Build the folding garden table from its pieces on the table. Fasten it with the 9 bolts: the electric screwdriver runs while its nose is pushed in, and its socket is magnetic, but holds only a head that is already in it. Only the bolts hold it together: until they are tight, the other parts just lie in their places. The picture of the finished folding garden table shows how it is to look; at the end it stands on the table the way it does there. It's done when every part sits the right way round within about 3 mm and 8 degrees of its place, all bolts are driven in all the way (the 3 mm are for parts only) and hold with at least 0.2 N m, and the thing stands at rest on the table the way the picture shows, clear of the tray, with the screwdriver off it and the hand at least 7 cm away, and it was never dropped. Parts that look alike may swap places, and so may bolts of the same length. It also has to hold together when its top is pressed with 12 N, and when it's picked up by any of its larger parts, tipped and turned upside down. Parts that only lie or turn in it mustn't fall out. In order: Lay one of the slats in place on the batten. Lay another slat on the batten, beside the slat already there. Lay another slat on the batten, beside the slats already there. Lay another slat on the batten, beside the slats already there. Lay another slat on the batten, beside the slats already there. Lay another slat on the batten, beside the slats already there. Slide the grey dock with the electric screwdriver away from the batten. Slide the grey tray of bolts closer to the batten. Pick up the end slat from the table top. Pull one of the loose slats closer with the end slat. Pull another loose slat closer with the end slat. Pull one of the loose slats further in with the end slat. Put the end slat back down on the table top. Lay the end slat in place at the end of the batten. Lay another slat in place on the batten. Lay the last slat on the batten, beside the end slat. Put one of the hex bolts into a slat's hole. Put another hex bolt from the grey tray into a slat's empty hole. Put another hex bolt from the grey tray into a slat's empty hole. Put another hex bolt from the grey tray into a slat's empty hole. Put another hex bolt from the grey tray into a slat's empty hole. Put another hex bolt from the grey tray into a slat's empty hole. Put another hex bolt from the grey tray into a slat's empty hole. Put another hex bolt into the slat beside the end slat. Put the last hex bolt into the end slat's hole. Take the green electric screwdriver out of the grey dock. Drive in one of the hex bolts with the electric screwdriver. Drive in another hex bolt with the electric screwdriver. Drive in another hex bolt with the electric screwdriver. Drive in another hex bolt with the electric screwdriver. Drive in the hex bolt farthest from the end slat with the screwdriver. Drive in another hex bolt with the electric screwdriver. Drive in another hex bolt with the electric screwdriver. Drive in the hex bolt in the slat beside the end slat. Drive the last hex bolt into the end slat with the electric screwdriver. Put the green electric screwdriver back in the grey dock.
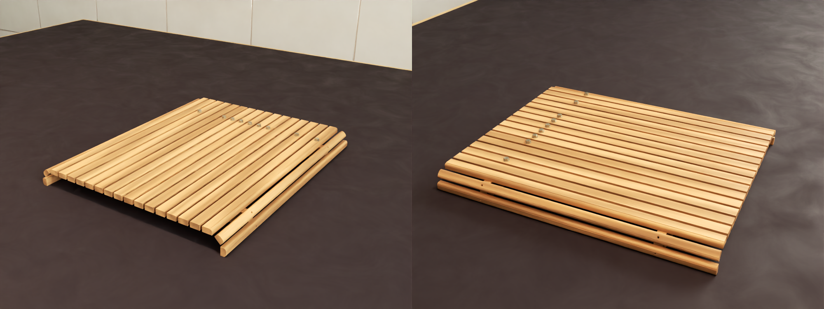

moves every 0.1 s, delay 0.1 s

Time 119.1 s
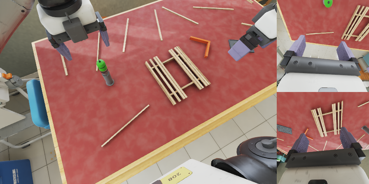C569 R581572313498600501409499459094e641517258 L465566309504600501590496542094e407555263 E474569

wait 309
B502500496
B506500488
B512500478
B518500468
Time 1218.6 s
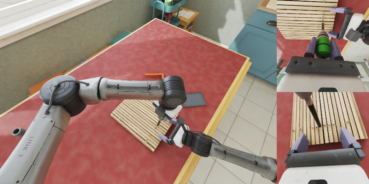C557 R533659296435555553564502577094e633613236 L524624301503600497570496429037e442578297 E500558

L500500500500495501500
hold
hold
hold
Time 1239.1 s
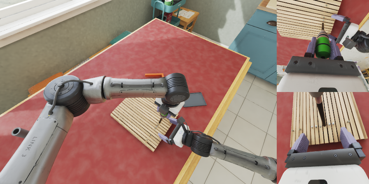C557 R533659296435555553564502577094e633613237 L526624304502600497578496437037e445578297 E500558

L500504500
L500504500
hold
hold
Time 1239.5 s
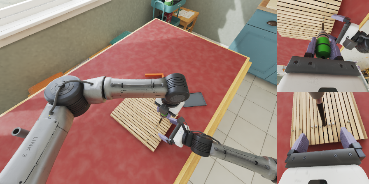C557 R533659296435554553564502577094e633613236 L526624304502600496578496437037e445578297 E500558

hold
hold
hold
hold
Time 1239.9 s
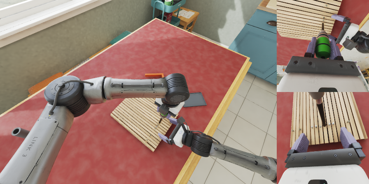C557 R533659296435554553564502577094e633613237 L526624304502600497578496437037e445578297 E500558

hold
hold
hold
hold
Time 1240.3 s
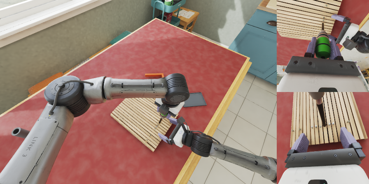C557 R533659296435554553564502577094e633613237 L526624304502600497578496437037e445578297 E500558

hold
hold
hold
hold
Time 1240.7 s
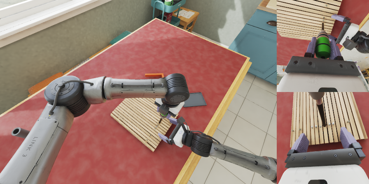C557 R533659296435554553564502577094e633613237 L526624304502600497578496437037e445578297 E500558

hold
L499503500
hold
L499504500
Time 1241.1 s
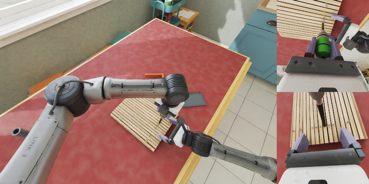C557 R533659296435555553564502577094e633613237 L526624304502600497578496437037e445578297 E500558

hold
L499504500
hold
L500504499
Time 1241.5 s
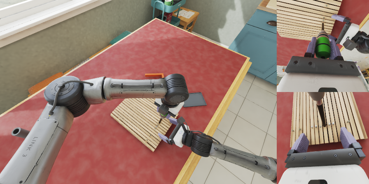C557 R533659296435555553564502577094e633613236 L526625304503600497578496437037e445579297 E500558

hold
hold
hold
L499504500
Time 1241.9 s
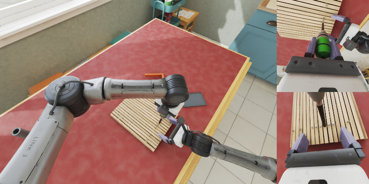C557 R533659296435555553564502577094e633613236 L526625304502600497578496437037e445579297 E500558

hold
hold
hold
hold
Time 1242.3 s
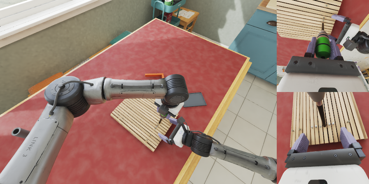C557 R533659296435555553564502577094e633613237 L526625304503600497578496437037e445579297 E500558

hold
hold
L500504500
hold
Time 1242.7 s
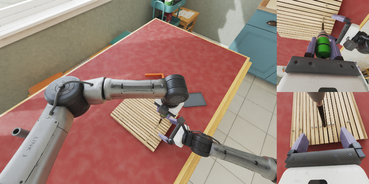C557 R533659296435555553564502577094e633613237 L526625304503600497578496437037e445579297 E500558

hold
hold
L499504500
L499505499
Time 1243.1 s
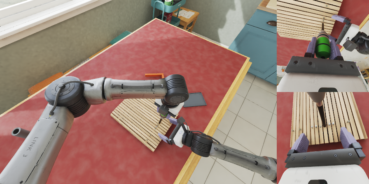C557 R533659296435555553564502577094e633613237 L526625304502600497578496438037e445579297 E500558

L499504499
hold
hold
hold
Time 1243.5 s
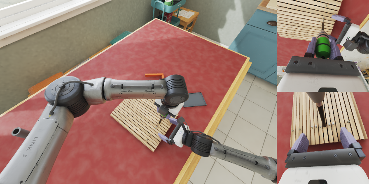C557 R533659296435555553564502577094e633613236 L526625304503600497578496437037e445579297 E500558

hold
hold
L500505500
hold
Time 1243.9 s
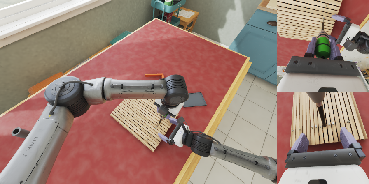C557 R533659296435555553564502577094e633613236 L526625304503600497578496437037e445579297 E500558

hold
L499504499
hold
hold
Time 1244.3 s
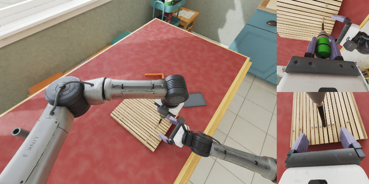C557 R533659296435555553564502577094e633613236 L526626304502600497578496437037e445579297 E500558

hold
hold
hold
hold
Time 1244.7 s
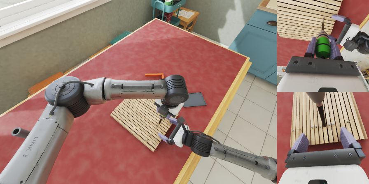C557 R533659296435555553564502577094e633613236 L526626304503600497578496437037e445579297 E500558

hold
hold
L499500500
L499496500
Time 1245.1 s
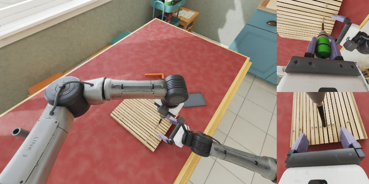C557 R533659296435555553564502577094e633613236 L526626304503600497578496437037e445579297 E500558

L500491500
L500486502
L502482507
L504486512
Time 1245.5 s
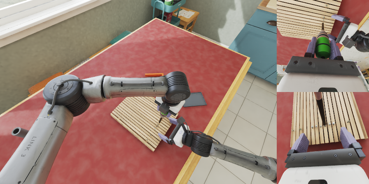C557 R533659296435555553564502577094e633613237 L526621305502600497578496437037e445577297 E500558

L504492508
L501496503
hold
hold
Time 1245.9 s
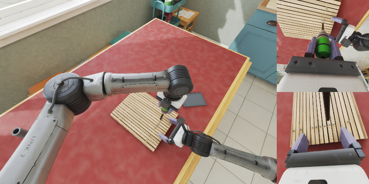C557 R533659296435555553564502577094e633613237 L527618307502600497578496437037e447575297 E500558

hold
hold
hold
hold
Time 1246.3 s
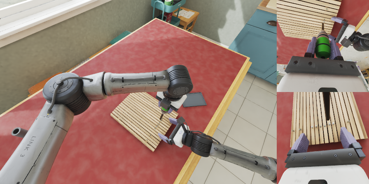C557 R533659296435555553564502577094e633613237 L527618307502600497578496437037e447575297 E500558

hold
hold
hold
hold
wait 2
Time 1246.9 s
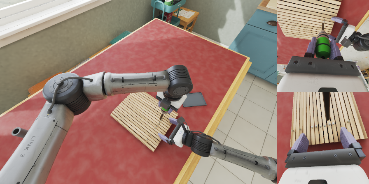C557 R533659296435555553564502577094e633613237 L527618308502600497578496437037e447575297 E500558

hold
hold
hold
hold
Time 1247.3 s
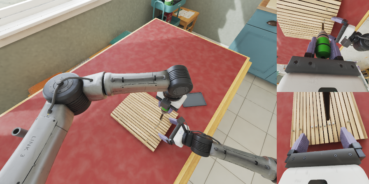C557 R533659296435555553564502577094e633613237 L527618308502600497578496437037e447575297 E500558

L501500500
L503503500
L505508500e504501500
Re499500501 L504508500
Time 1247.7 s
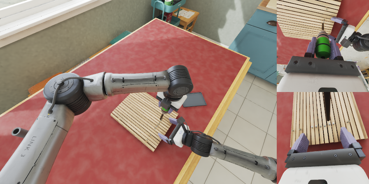C557 R533659296435554553564502577094e633613237 L528619308502600497578496437037e447576297 E500558

L501505500
hold
hold
hold
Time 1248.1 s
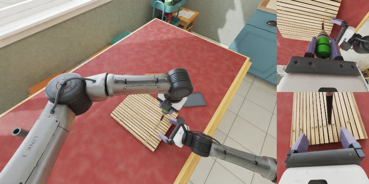C557 R533659296435554553564502577094e633613237 L529622307502600497578496437037e448576297 E500558

L501499500
hold
hold
hold
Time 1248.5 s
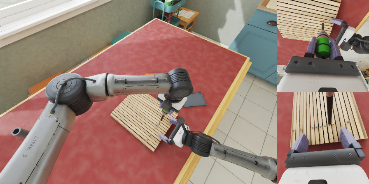C557 R533659296435554553564502577094e633613237 L529622308502600497578496437037e448575297 E500558

hold
hold
hold
hold
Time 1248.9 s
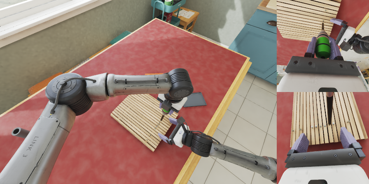C557 R533659296435554553564502577094e633613237 L529622307502600497578496437037e448575297 E500558

hold
hold
hold
hold
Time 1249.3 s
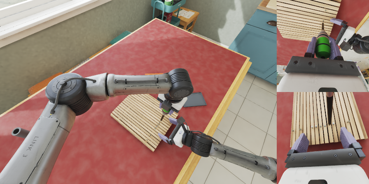C557 R533659296435554553564502577094e633613237 L529622307502600497578496437037e448575297 E500558

hold
hold
L500500500
L500501500
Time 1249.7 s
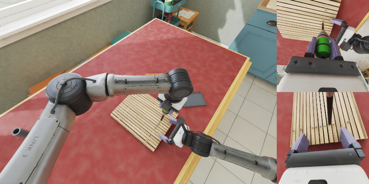C557 R533659296435554553564502577094e633613237 L529622307502600497578496437037e448575297 E500558

L500502500
L500502500
L500502500
hold
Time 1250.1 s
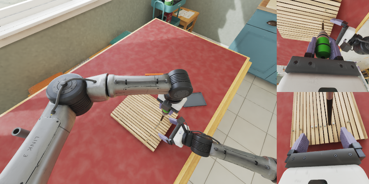C557 R533659296435554553564502577094e633613237 L529623307502600497578496437037e448576297 E500558

L500501499
L499501498
hold
L499499498
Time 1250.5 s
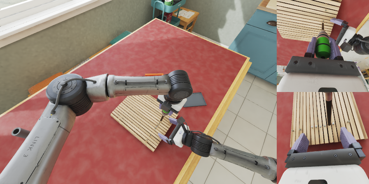C557 R533659296435554553564502577094e633613237 L529623307502600497578496437037e448576297 E500558

hold
L500499499500500500500
hold
L500500500
L500500501
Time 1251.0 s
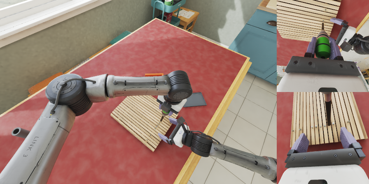C557 R533659296435554553564502577094e633613237 L529623307502600497578496437037e448576297 E500558

hold
hold
hold
hold
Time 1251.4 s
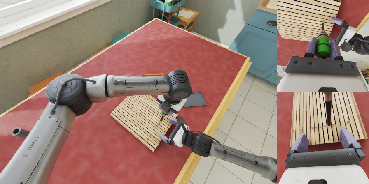C557 R533659296435554553564502577094e633613237 L529623307502600497578496437037e448576297 E500558

hold
hold
hold
hold
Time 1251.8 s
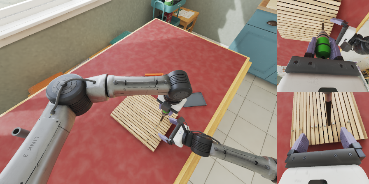C557 R533659296435554553564502577094e633613237 L529623307502600497578496437037e448576297 E500558

hold
hold
hold
hold
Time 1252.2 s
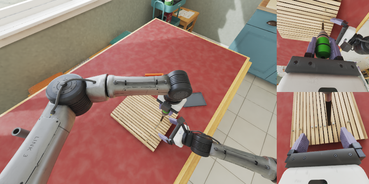C557 R533659296435554553564502577094e633613237 L529623307502600497578496437037e448576297 E500558

hold
hold
hold
hold
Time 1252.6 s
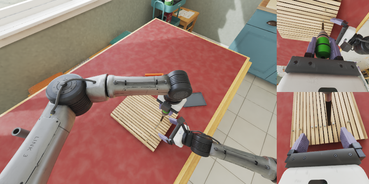C557 R533659296435554553564502577094e633613237 L529623307502600497578496437037e448576297 E500558

hold
hold
hold
hold
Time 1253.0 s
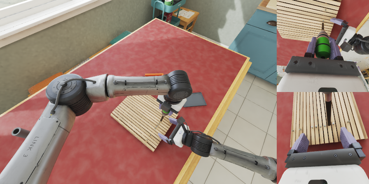C557 R533659296435554553564502577094e633613237 L529623307502600497578496437037e448576297 E500558

hold
L500501500
L500502500
L500503500
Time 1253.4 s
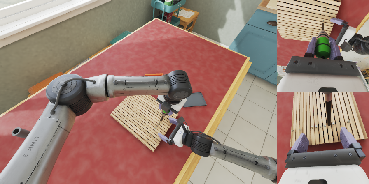C557 R533659296435554553564502577094e633613237 L529623307502600497578496437037e448576297 E500558

L500504500
L500504500
L500504500
L500504500
